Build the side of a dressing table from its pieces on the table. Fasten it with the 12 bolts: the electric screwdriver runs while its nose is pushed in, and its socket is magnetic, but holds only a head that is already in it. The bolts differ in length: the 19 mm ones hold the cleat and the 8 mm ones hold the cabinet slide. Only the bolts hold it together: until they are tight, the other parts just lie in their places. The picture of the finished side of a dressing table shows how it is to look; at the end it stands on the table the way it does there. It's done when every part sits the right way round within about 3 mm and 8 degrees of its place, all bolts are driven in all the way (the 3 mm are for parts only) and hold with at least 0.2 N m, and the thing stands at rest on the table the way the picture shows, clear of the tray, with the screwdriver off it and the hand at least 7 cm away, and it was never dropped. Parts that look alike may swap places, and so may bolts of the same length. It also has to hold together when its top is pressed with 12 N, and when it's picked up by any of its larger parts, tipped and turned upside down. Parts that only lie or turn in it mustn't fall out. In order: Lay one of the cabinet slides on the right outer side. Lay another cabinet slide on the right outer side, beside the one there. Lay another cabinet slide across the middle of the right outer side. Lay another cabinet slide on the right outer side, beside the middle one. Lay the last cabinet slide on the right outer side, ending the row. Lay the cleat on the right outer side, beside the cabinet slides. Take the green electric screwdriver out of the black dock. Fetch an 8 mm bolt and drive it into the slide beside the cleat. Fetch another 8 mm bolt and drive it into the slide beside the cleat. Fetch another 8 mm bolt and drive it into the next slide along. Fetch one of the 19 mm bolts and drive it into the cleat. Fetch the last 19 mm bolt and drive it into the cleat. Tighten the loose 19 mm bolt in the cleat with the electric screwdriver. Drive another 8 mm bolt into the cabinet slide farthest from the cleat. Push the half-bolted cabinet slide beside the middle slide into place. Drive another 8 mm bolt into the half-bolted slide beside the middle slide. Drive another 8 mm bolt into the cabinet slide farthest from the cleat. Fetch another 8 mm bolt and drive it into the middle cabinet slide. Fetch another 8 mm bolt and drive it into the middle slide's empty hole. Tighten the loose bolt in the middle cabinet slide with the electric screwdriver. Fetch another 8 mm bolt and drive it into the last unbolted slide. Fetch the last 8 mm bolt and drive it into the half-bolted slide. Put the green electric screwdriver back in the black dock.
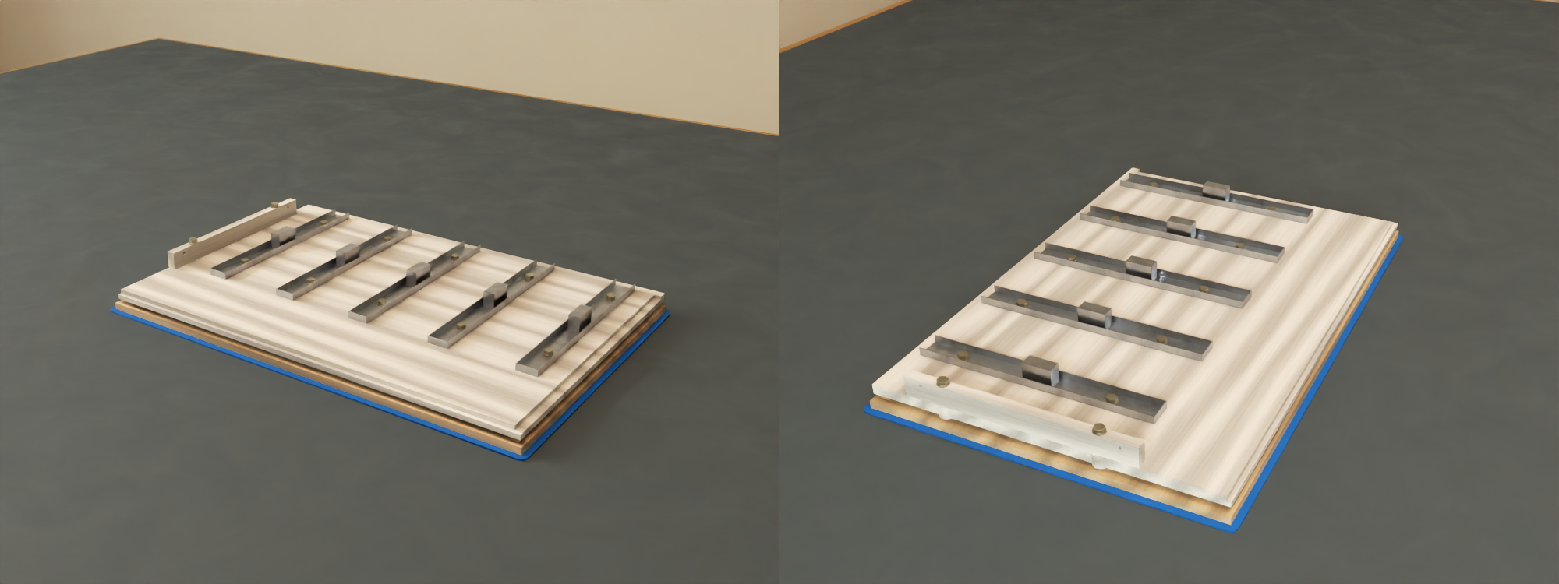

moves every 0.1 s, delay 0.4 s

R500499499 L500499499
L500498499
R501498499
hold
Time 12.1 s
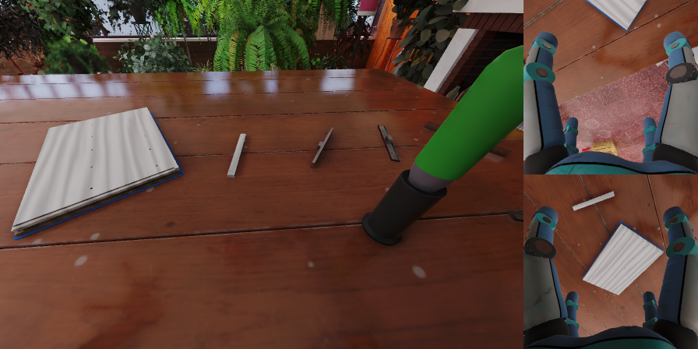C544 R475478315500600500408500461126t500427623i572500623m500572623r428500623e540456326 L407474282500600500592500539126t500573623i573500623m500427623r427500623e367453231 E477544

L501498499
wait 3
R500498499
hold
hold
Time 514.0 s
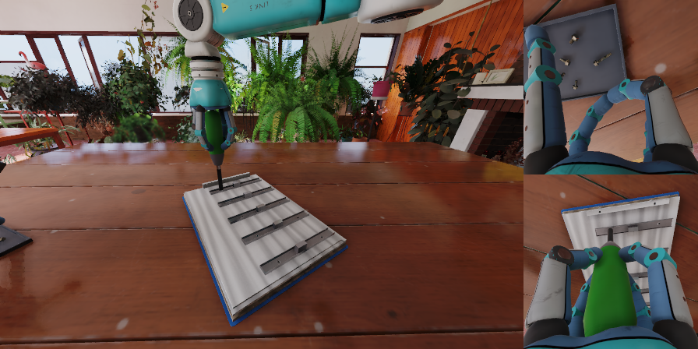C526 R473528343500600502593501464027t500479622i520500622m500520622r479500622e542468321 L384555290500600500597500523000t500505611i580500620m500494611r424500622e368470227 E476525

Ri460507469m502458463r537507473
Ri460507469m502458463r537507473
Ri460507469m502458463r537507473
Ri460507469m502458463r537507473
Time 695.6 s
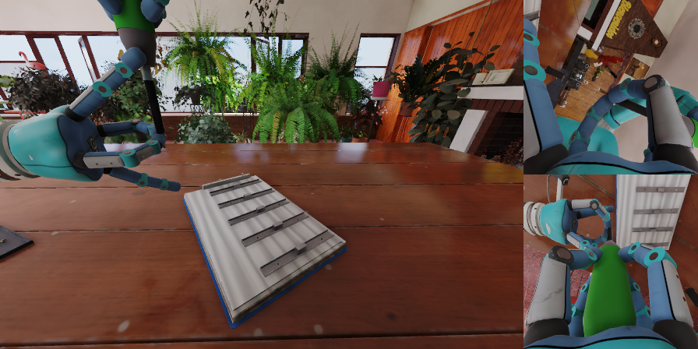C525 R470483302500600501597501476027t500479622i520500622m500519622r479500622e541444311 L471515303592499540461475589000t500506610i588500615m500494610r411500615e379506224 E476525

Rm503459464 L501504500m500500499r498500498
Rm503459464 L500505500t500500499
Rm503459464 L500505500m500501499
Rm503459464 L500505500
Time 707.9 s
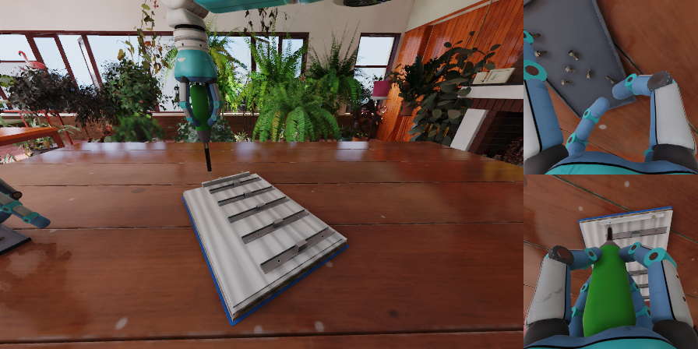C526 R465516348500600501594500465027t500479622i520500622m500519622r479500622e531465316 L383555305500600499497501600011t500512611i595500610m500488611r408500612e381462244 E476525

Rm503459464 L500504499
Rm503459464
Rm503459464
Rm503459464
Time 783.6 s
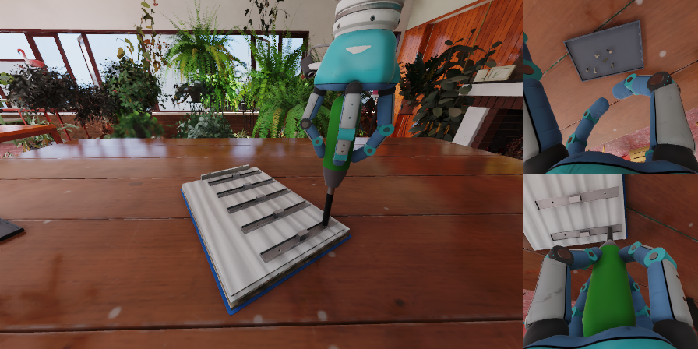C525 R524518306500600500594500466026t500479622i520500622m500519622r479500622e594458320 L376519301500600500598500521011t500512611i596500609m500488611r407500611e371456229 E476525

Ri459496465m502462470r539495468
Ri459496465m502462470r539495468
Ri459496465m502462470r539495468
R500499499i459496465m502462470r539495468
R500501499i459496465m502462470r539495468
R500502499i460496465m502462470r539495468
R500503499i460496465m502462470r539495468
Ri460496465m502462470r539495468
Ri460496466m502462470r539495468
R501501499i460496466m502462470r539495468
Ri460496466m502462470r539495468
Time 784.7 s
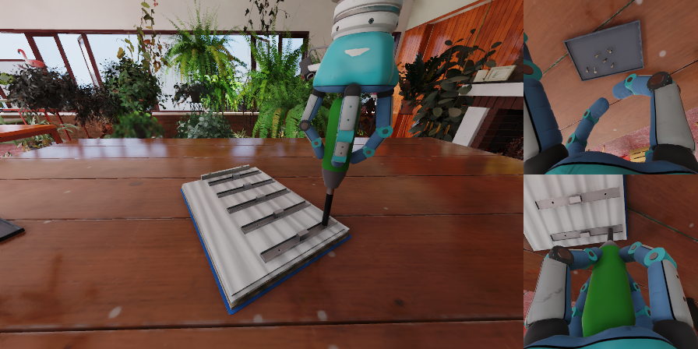C525 R523519306500600501594500466026t500480622i520500622m500519622r479500622e594459321 L376519301500600500598500521011t500512611i596500609m500488611r407500611e371456229 E476525

Ri460496465m502462470r539495468
Ri460496465m502462470r539495468
Ri460496466m502462470r539495468
Ri460496466m502462470r539495468
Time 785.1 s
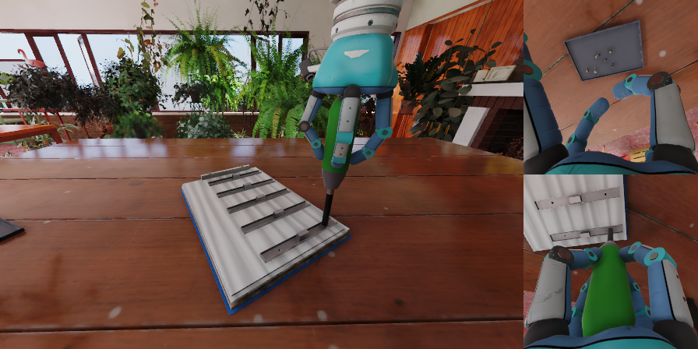C525 R523519306500600501594500466026t500480622i520500622m500519622r479500622e594459321 L376519301500600500598500521011t500512611i596500609m500488611r407500611e371456229 E476525

R501502499i460496466m502462470r539495468
Ri460496465m502462470r539495468
R501502499i460496465m502462470r539495468
Ri460496466m502462470r539495468
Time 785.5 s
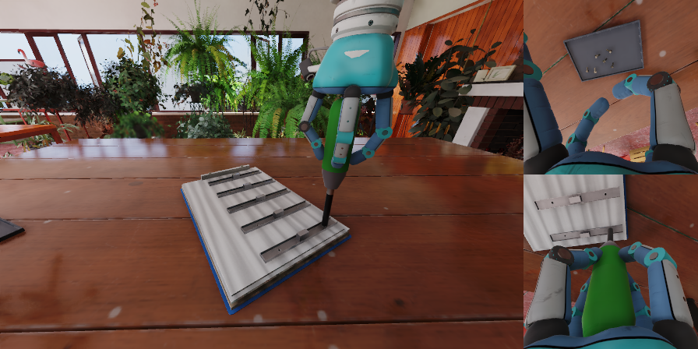C525 R523519306500600501594500466026t500480622i520500622m500519622r479500622e594459321 L376519301500600500598500521011t500512611i596500609m500488611r407500611e371456229 E476525

Ri460496466m502462470r539495468
Ri460496466m502462470r539495468
Ri460496465m502462470r539495468
Ri460496465m502462470r539495468
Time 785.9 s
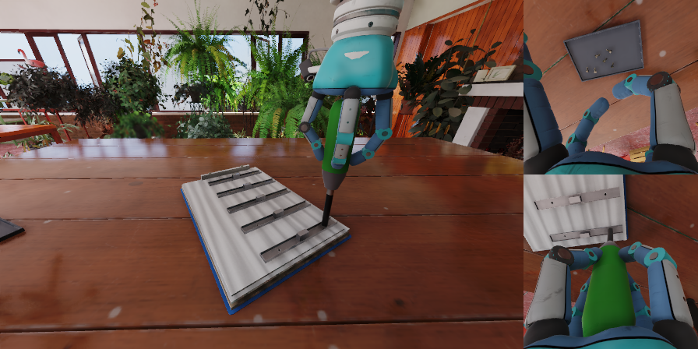C525 R523519306500600501594500466026t500480622i520500622m500519622r479500622e594459321 L376519301500600500598500521011t500512611i596500609m500488611r407500611e371456229 E476525

Ri460496466m502462470r539495468
Ri460496466m502462470r539495468
Ri460496465m502462470r539495468
Ri460496465m502462470r539495468
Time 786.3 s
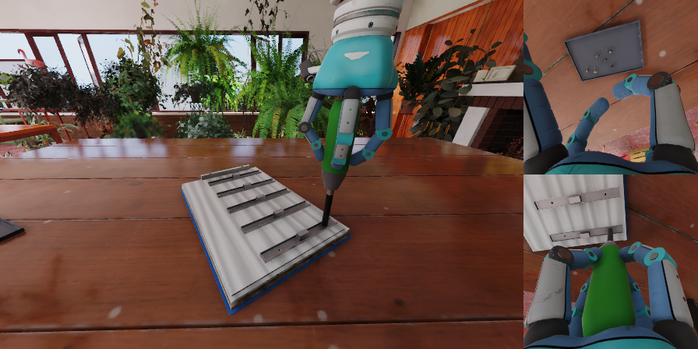C525 R523520306500600501594500466026t500480622i520500622m500519622r479500622e594459321 L376519301500600500598500521011t500512611i596500609m500488611r407500611e371456229 E476525

Ri460496466m502462470r539495468
Ri460496466m502462470r539495468
Ri460496465m502462470r539495468
Ri460496465m502462470r539495468
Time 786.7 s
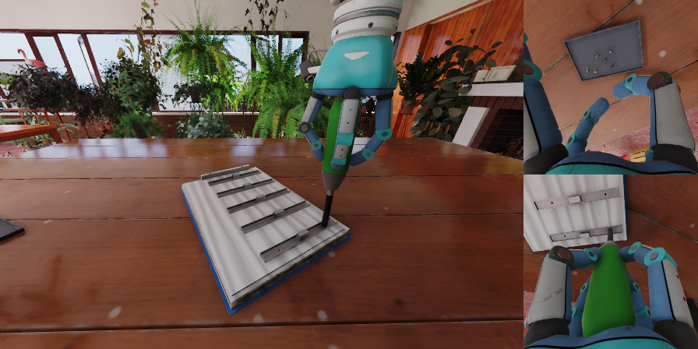C525 R523520306500600501594500466026t500480622i520500622m500519622r479500622e594459321 L376519301500600500598500521011t500512611i596500609m500488611r407500611e371456229 E476525

Ri460496466m502462470r539495468
Ri460496466m502462470r539495468
Ri460496465m502462470r539495468
Ri460496465m502462470r539495468
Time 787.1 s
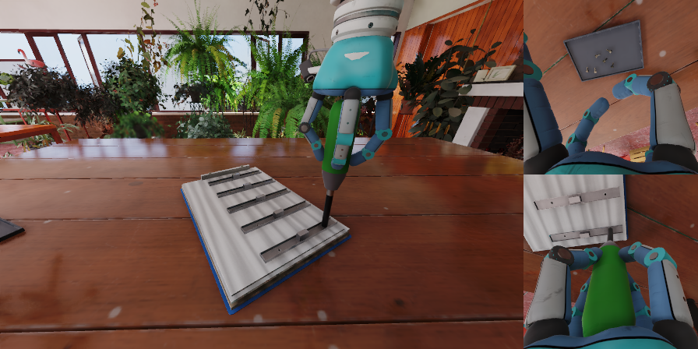C525 R523520306500600501594500466026t500480622i520500622m500519622r479500622e594459321 L376519301500600500598500521011t500512611i596500609m500488611r407500611e371456229 E476525

Ri460496466m502462470r539495468
Ri460496466m502462470r539495468
Ri460496465m502462470r539495468
Ri460495466m502462470r539495468
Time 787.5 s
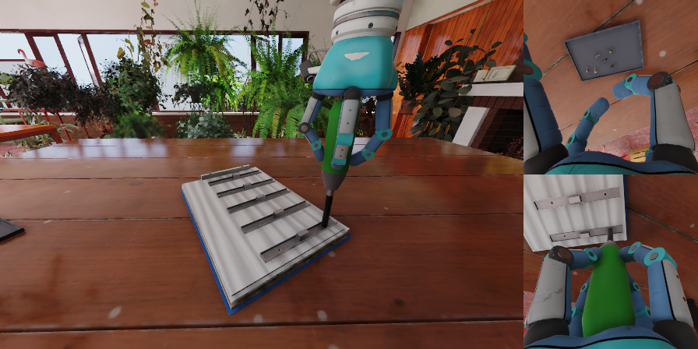C525 R523520306500600501594500466026t500480622i520500622m500519622r479500622e594459321 L376519301500600500598500521011t500512611i596500609m500488611r407500611e371456229 E476525

Ri460495466m502462470r539495468
Ri460496466m502462470r539495468
Ri460496466m502462470r539495468
Ri460496466m502462470r539495468
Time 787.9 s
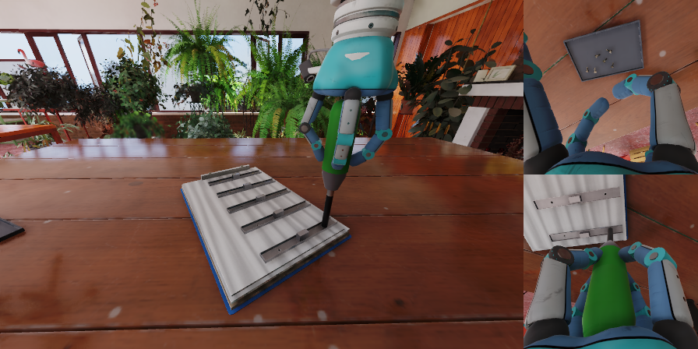C525 R523520306500600501594500466026t500480622i520500622m500519622r479500622e594459321 L376519301500600500598500521011t500512611i596500609m500488611r407500611e371456229 E476525

Ri460496466m502462470r539495468
Ri460496466m502462470r539495468
Ri460496466m502462470r539495468
Ri460496466m502462470r539495468
Ri460496466m502462470r539495468
Ri460496466m502462470r539495468
Ri460496466m502462470r539495468
Ri460496466m502462470r539495468
Ri460496466m502462470r539495468
Ri460496466m502462470r539495468
Ri460496466m502462470r539495468
Ri460496466m502462470r539495468
Ri460496466m502462470r539495468
Ri460496466m502462470r539495468
Ri460496466m502462470r539495468
Ri460496466m502462470r539495468
Ri460496466m502462470r539495468
Ri460496466m502462470r539495468
Ri460496466m502462470r539495468
Ri460495466m502462470r539495468
Ri460495466m502462470r539495468
Ri460495466m502462470r539495468
Ri460495466m502462470r539495468
Ri460495466m502462470r539495468
Ri460495466m502462470r539495468
Ri460495466m502462470r539495468
Ri460495466m502462470r539495468
Ri460495466m502462470r539495468
Ri460495466m502462470r539495468
Ri460495466m502462470r539495468
Ri460495466m502462470r539495468
Ri460495466m502462470r539495468
Ri460495466m502462470r539495468
Ri460495466m502462470r539495468
Ri460495466m502462470r539495468
Ri460495466m502462470r539495468 Lt500504503i498500501m500496503r498500498
Ri460495466m502462470r539495468 Lt500519512i492500506m500481512r505500504
Ri460495466m502462470r539495468 Lt500537515i484500511m500459515r513500509
Ri460495466m502462470r539495468 Lt500548509i481500512m500448508r518500510
Ri460495466m502462470r539495468 Lt500540500i484500509m500459500r514500507
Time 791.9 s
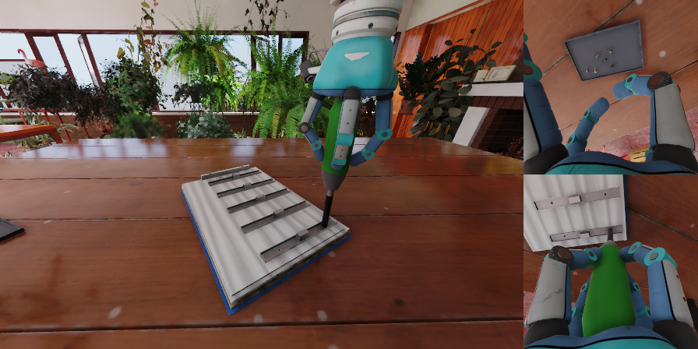C525 R523520306500600501594500466026t500480622i520500622m500519622r479500622e594459321 L376519301500600500598500521011t500512611i596500609m500488611r407500611e371456229 E476525

Ri460495466m502462470r539495468 Lt500525496m500475496r507500503
Ri460495466m502462470r539495468 Lr501500499
Ri460495466m502462470r539495468 Lr498500498
Ri460495466m502462470r539495468 Lr497500497
